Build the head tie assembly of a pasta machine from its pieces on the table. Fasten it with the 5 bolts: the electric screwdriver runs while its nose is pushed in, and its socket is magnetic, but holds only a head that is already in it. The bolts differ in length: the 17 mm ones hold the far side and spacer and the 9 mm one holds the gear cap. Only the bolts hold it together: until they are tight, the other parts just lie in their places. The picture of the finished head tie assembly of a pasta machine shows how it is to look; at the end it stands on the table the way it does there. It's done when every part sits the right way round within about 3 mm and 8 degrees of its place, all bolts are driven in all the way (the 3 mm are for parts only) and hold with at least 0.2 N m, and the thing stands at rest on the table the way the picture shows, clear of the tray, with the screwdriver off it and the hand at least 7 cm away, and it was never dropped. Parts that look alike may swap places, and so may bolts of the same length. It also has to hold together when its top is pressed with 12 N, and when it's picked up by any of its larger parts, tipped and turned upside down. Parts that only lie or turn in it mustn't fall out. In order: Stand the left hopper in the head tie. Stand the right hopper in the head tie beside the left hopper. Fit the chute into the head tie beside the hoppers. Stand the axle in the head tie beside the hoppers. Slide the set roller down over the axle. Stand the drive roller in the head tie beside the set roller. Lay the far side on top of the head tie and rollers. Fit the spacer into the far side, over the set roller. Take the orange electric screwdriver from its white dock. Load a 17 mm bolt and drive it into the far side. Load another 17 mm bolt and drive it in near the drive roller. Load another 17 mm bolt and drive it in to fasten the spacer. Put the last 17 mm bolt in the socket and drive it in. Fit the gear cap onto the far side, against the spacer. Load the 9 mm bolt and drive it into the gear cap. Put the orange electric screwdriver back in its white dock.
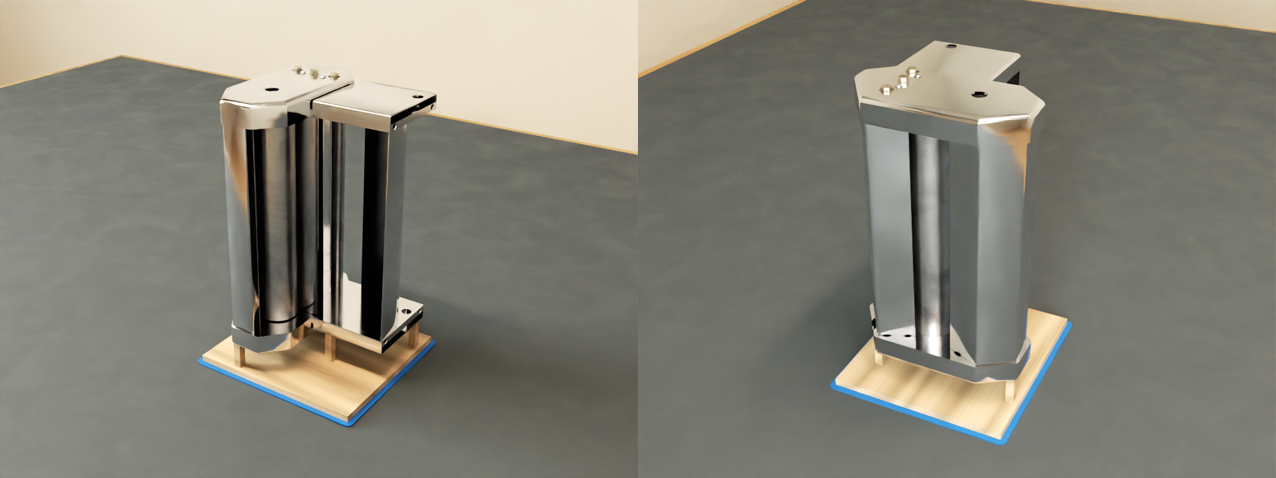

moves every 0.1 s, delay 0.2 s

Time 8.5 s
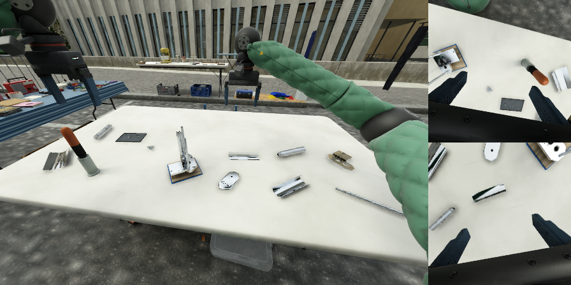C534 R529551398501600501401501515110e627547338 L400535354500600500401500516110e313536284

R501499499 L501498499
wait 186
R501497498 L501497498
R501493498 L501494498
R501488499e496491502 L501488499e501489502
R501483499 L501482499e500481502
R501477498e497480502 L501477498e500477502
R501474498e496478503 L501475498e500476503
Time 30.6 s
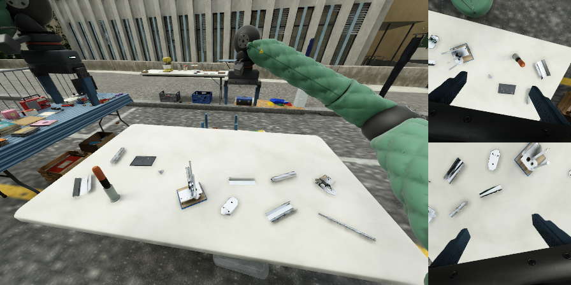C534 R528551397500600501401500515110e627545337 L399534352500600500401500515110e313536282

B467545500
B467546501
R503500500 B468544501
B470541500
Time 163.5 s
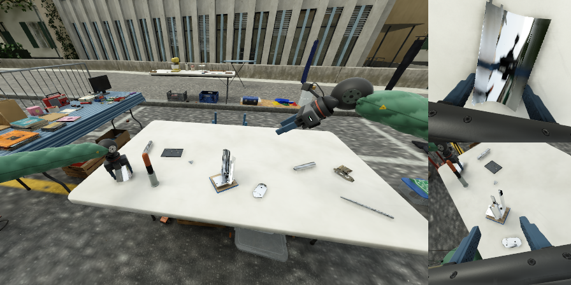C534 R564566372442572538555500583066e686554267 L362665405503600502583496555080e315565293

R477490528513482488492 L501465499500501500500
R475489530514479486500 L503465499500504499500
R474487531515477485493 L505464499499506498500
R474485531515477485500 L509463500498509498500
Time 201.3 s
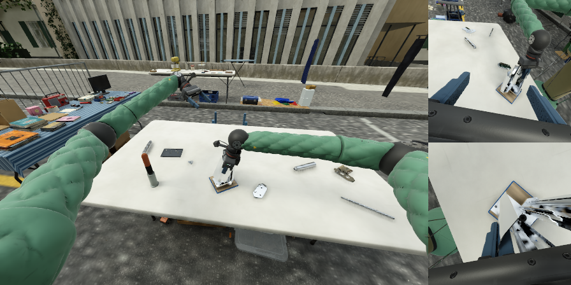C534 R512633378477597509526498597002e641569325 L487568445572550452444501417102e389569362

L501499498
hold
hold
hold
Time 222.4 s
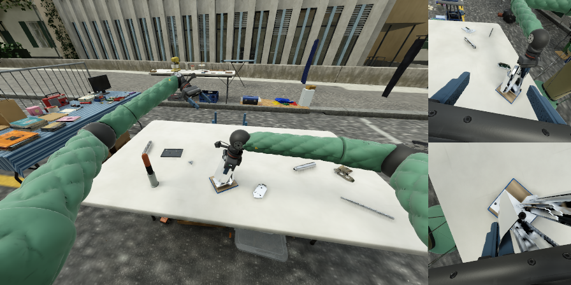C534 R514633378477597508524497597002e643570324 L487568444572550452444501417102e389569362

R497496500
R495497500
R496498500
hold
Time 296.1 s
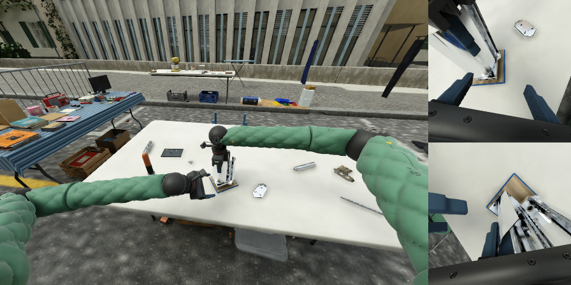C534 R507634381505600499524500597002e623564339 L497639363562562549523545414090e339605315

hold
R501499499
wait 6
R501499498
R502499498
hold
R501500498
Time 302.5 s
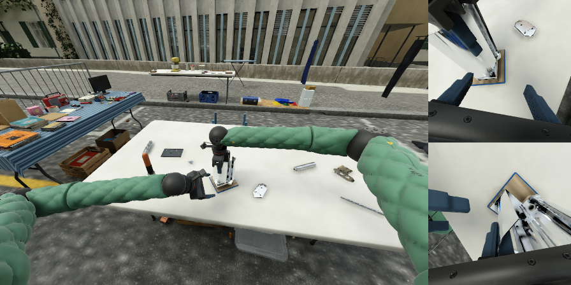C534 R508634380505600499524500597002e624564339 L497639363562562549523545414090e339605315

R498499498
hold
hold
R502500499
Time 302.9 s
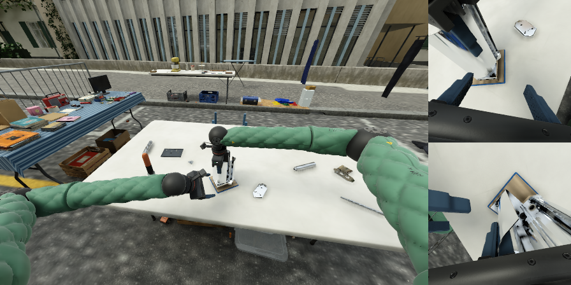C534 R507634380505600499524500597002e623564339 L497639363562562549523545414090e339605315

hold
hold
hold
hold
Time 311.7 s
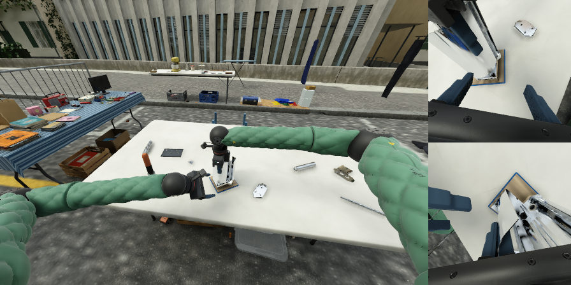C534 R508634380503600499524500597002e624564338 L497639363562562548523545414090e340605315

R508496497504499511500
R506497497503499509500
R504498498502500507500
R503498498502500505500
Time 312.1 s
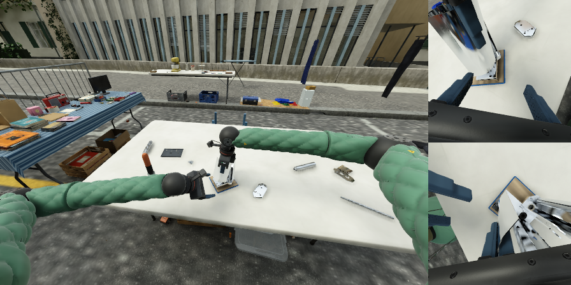C534 R511632379488599505523498597002e634567332 L497639363562562549523545414090e339605315

R503498498502500503500
R502498498501500502500
hold
R501498499500500501500
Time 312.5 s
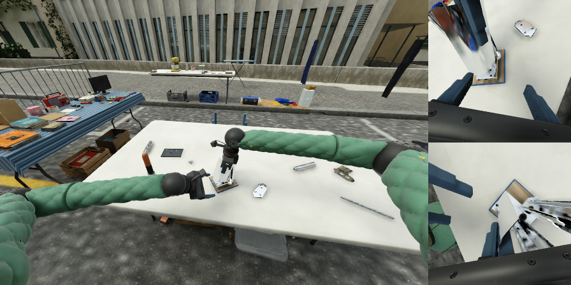C534 R512632378482598508523497597002e639570328 L497639363562562548523545414090e339605315

hold
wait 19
R500499499
R500500500
R500501500
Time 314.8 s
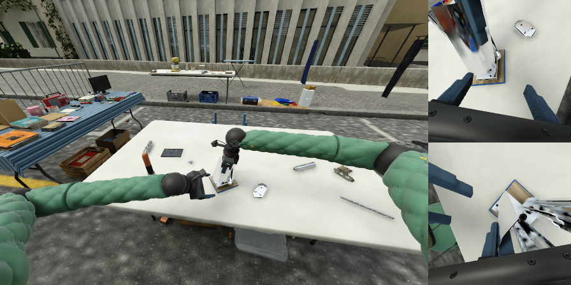C534 R512632378481598508523497597002e640570328 L497639363562562548523545414090e339605315

R501501499
R501501499
R501501499
hold
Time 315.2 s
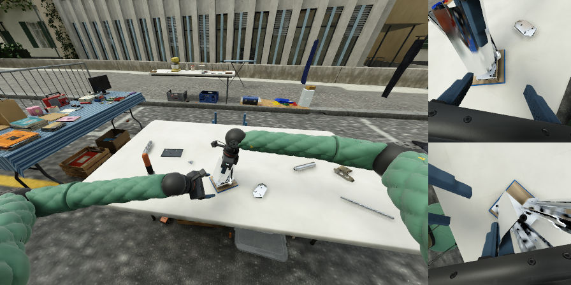C534 R512633379481598508523497597002e639571328 L497639363562562548523545414090e339605315

R501499499
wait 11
R501500498
R502499498
hold
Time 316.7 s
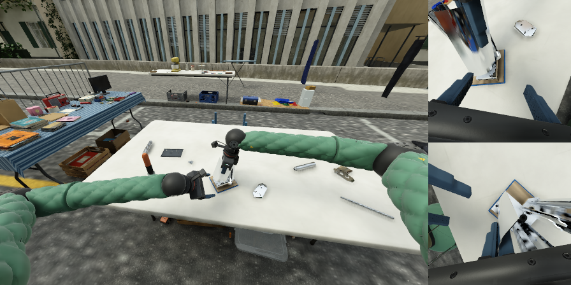C534 R512633379481598508523497597002e639571328 L497639363562562548523545414090e339605315

hold
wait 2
R501499498
hold
R502499498
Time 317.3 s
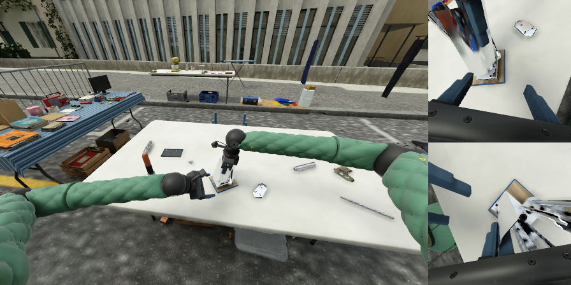C534 R512633379481598508523497597002e640571328 L497639363562562548523545414090e339605315

hold
R502498499
R502498498
R502498498
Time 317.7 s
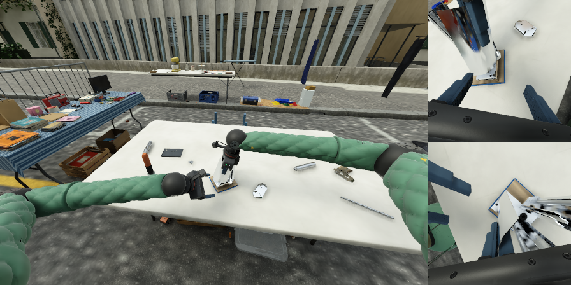C534 R512633378481598508523497597002e640571327 L497639363562562549523545414090e339605315

R502499498
R502499498
R503499499
R503499500
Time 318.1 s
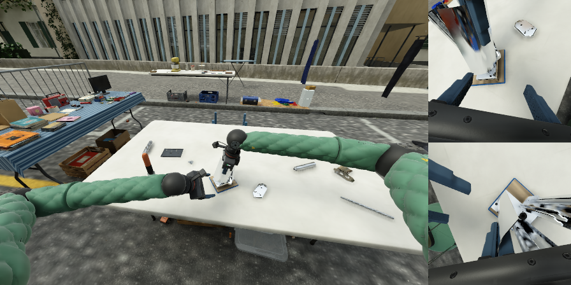C534 R513633378481598508523496597002e641571327 L497639363562562548523545414090e339605315

hold
R502500500
hold
hold
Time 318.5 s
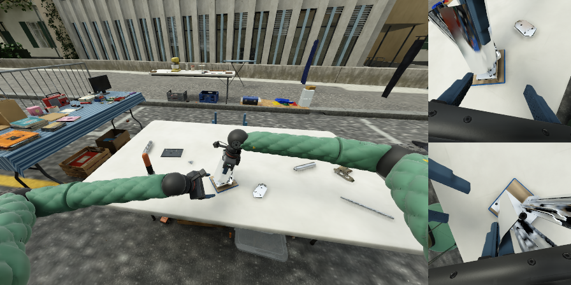C534 R513633378480598508523497597002e641571326 L497639363562562549523545414090e339605315

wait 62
R502499499
R500497499
R499495499
R498495499
hold
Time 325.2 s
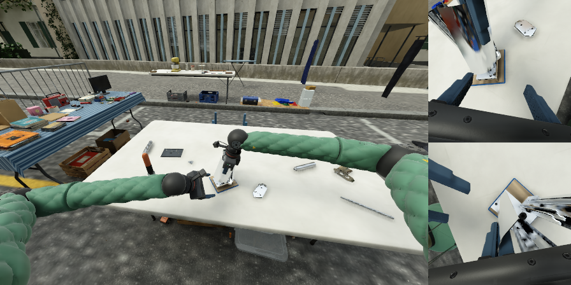C534 R513633378480598508523497597002e641571327 L497639363562562548523545414090e339605315

hold
hold
R500500499
R500501499
hold
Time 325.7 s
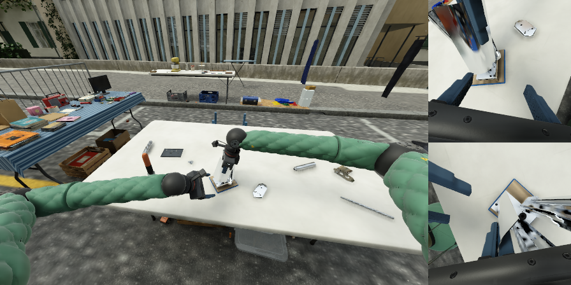C534 R513632378481598508523497597002e640570327 L497639363562562549523545414090e339605315

R501500499
R501500498
R501500498
hold
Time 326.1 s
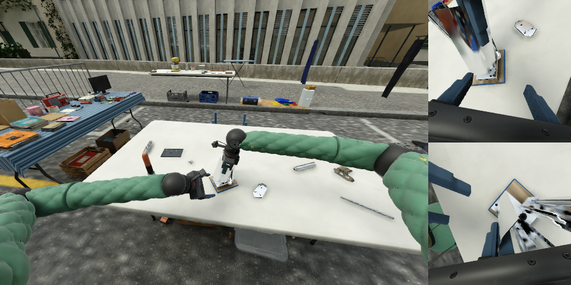C534 R512633378481598508523497597002e640571327 L497639363562562548523545414090e339605315

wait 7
R501498499
R501496499
R501495499
hold
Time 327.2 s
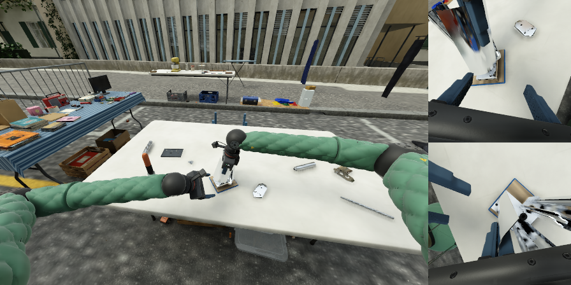C534 R512633378481598508523497597002e640571327 L497639363562562548523545414090e339605315

hold
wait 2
R500499499
R500500499
hold
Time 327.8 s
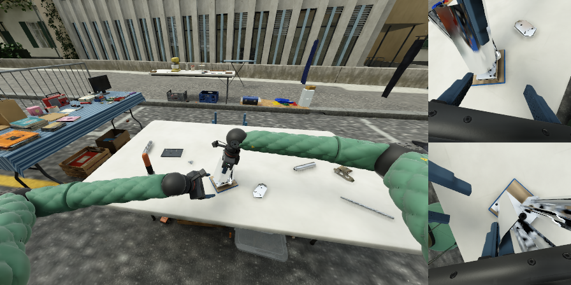C534 R513632378481598508523497597002e640571327 L497639363562562549523545414090e339605315

R501499499
R501499499
hold
R501499499
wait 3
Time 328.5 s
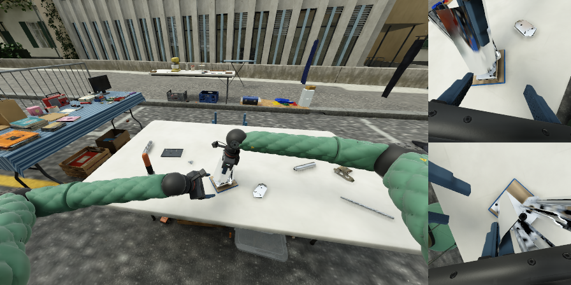C534 R512633378481598508523497597002e640571327 L497639363562562548523545414090e339605315

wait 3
R500496498
R500495498
R501495499
R501497500
R500499500
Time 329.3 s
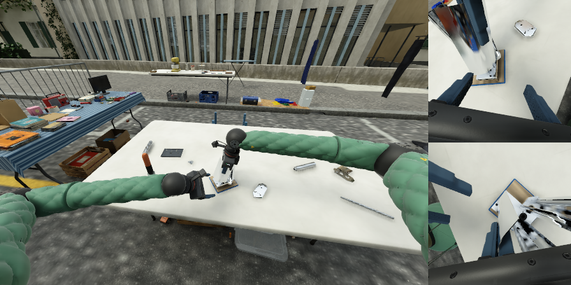C534 R512632378481598508523497597002e640571327 L497639363562562549523545414090e339605315

R500500499
R501500498
R501500498
R501500499
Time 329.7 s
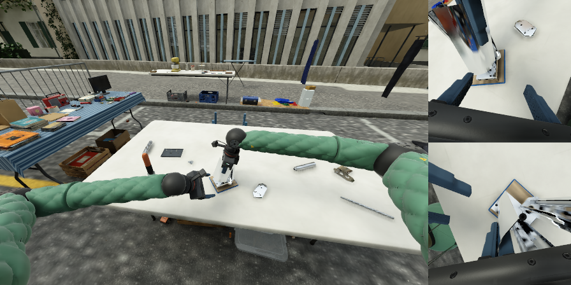C534 R512632379481598508523497597002e640571327 L497639363562562548523545414090e339605315

hold
R500499499
R500499499
hold
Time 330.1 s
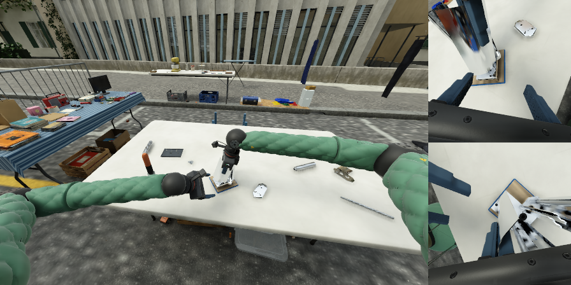C534 R512633379481598508523497597002e640571327 L497639363562562548523545414090e339605315

R501499499
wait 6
R501498499
R501497498
R501495498
R501495498
R502497497
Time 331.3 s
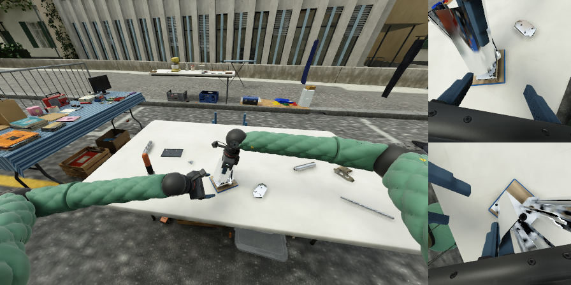C534 R512633378481598508523497597002e640571327 L497639363562562548523545414090e339605315

R502499498
R501500499
hold
R500500499
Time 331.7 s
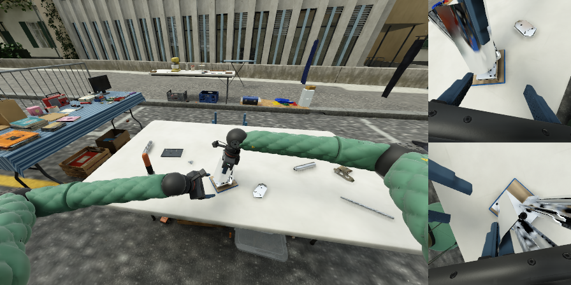C534 R513632378481598508523497597002e640571327 L497639363562562549523545414090e339605315

hold
R500500498
hold
hold
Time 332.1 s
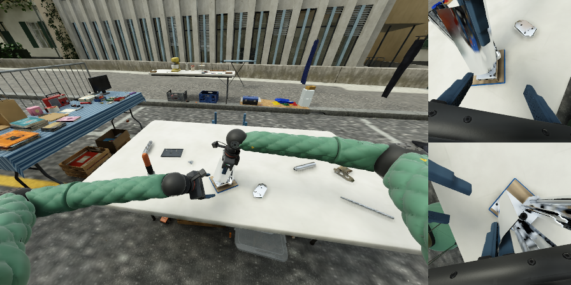C534 R513633378481598508523497597002e640571327 L497639363562562548523545414090e339605315

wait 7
R501498499
R500496499
R500495500
R501496501
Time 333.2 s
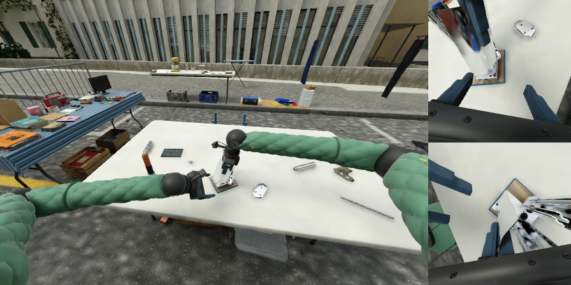C534 R512633378481598508523497597002e640571327 L497639363562562548523545414090e339605315

hold
R501499500
R501500499
hold
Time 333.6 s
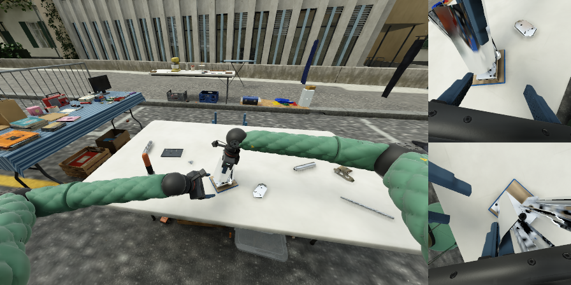C534 R512632379481598508523497597002e640571327 L497639363562562549523545414090e339605315

R501499498
R501500498
R501500499
R501500500
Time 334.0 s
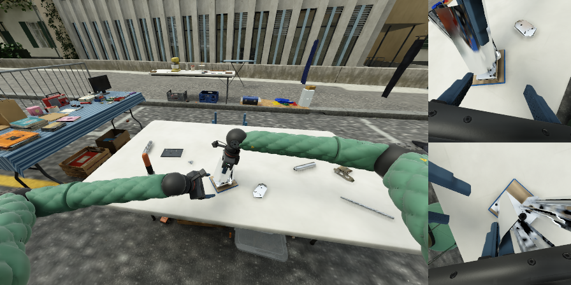C534 R513633378481598508523497597002e640571327 L497639363562562548523545414090e339605315

hold
hold
hold
hold
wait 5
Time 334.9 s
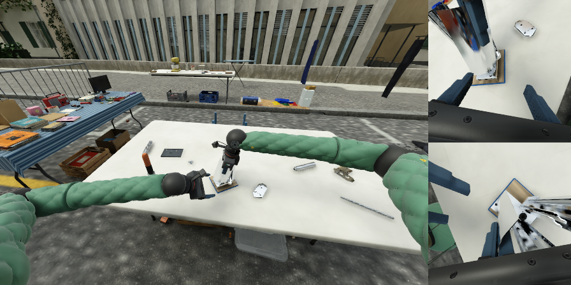C534 R513633379481598507523497597002e640572327 L497639363562562549523545414090e339605315

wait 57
R501499499
hold
R502500499
hold
R502501499
hold
hold
hold
hold
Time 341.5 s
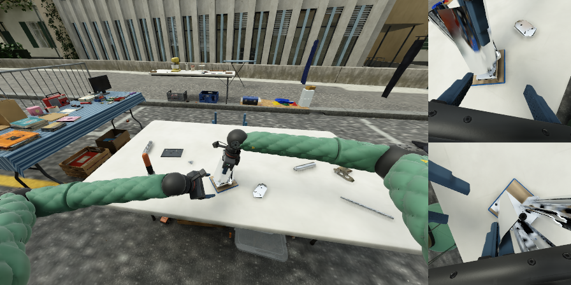C534 R513633379480598508523497597002e641572327 L497639363562562548523545414090e339605315

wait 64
R499501499500500497500
R497500500499500494500
R496500500498500494500
R496501500498500495500
R497501499499500495500
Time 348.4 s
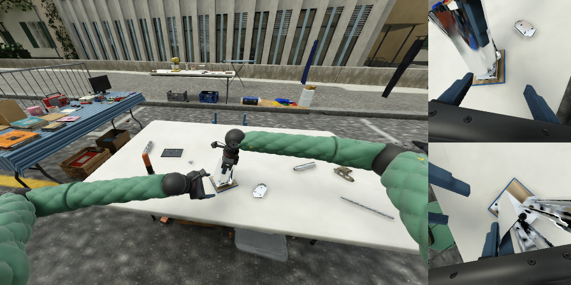C534 R512633379484598507523497597002e638571329 L497639363562562549523545414090e339605315

R498500499499500497500
R499500499499500498500
hold
hold
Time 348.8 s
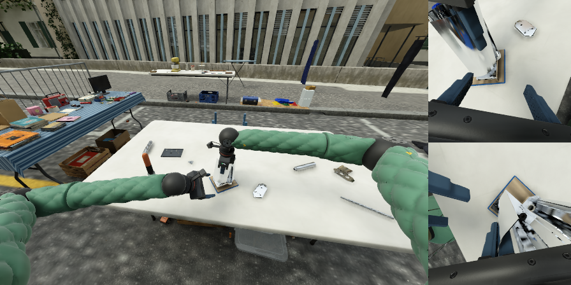C534 R511634379491600504523498597002e633569332 L497639363562562549523545414090e339605315

hold
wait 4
R501500499
R500500500499500499500
R499500500499500497500
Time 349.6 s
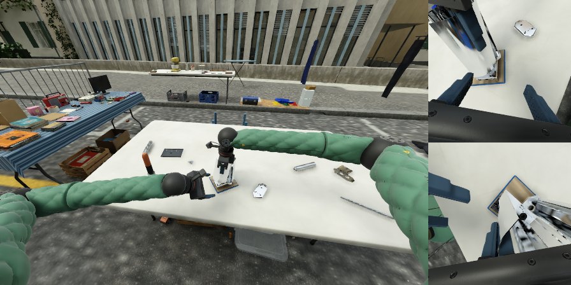C534 R510634379492600504523498597002e632568333 L497639363562562548523545414090e339605315

R498500500499500496500
R498500500
R500500499
hold
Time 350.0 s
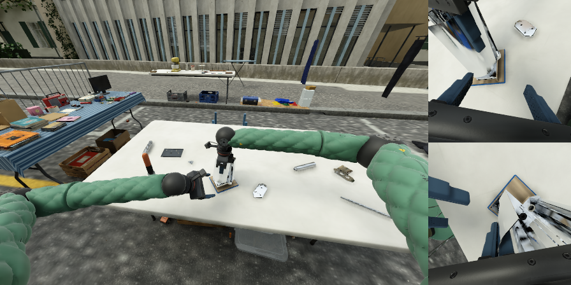C534 R509634380496600502523499597002e630567335 L497639363562562549523545414090e339605315

hold
hold
hold
hold
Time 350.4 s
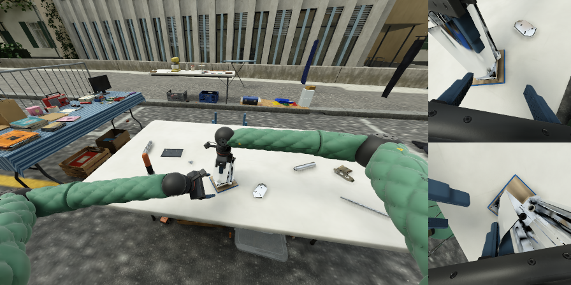C534 R509634380497600502523498597002e629567335 L497639363562562549523545414090e339605315

hold
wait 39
R502499499501500502500
R504499498502500505500
R504499498
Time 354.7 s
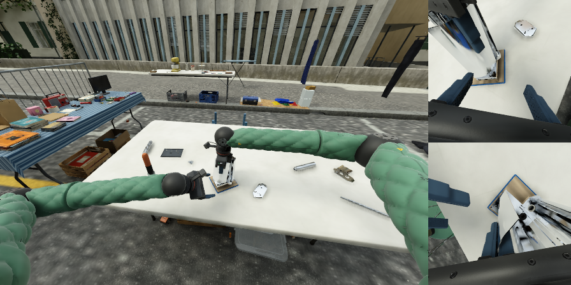C534 R509634380497600502523498597002e629567335 L497639363562562549523545414090e339605315

R502499498501500502500
hold
hold
hold
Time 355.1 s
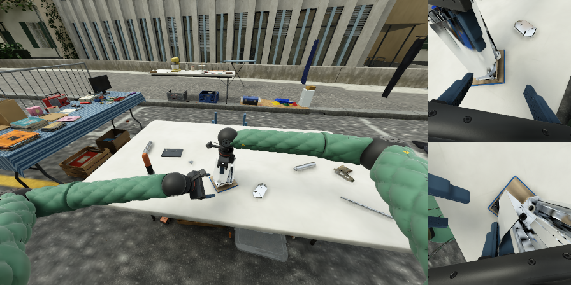C534 R510634379492600504523498597002e632569333 L497639363562562548523545414090e339605315

hold
R501498499
hold
hold
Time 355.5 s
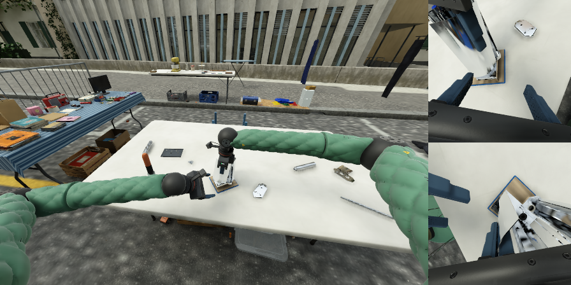C534 R510634379492600504523498597002e632569333 L497639363562562549523545414090e339605315

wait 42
R500499500500501499500
R499499500499501499500
R499499500499499498500
R499500499500498498500
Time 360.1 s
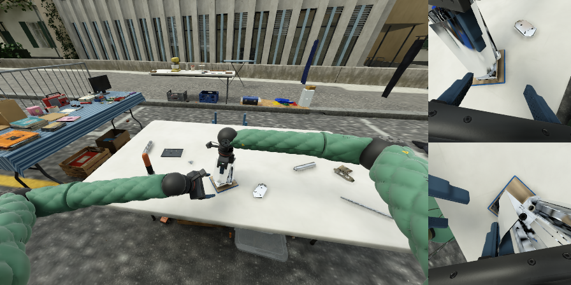C534 R510634380493600503524498597002e632569333 L497639363562562549523545414090e339605315

R499500499500500499500
R500500500500503499500
R499500500500502499500
R499500499500499498500e492498505
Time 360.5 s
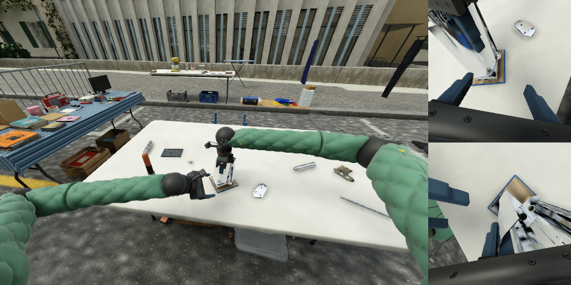C534 R509634380495600502524499597002e630568334 L497639363562562549523545414090e339605315

R498501499499498497500
R498501500499499497500
R497502500499499496500
R496501500498499495500
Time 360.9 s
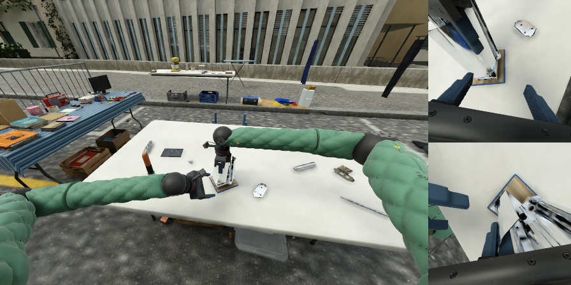C534 R508634380500600501523499597002e627566336 L497639363562562549523545414090e339605315

R497501500
R499500499500500500500
hold
R501500499
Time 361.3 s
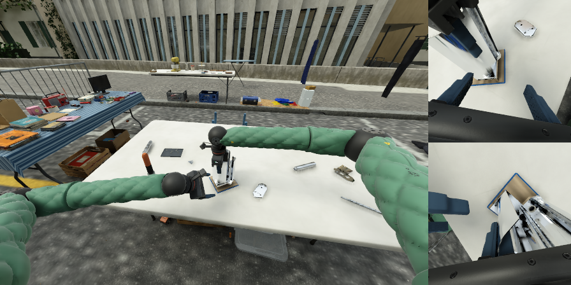C534 R507635381506600498523500597002e623565339 L497639363562562548523545414090e340605315

hold
R500500499
hold
hold
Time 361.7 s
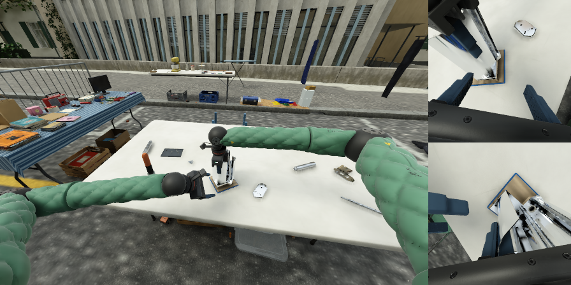C534 R507635381505600499523500597002e623565339 L497639363562562549523545414090e339605315

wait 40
R500499499500500501515
R500499499500500501508
hold
hold
